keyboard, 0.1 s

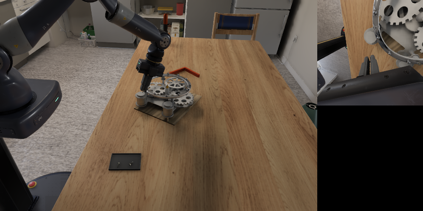R -62 534 896, -32 94 -15, 89 35 28, 6. Base. Camera 1439, 0 57 82, 100 -1 0

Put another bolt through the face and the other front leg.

> r3 w12 k2 q2 l3 x6
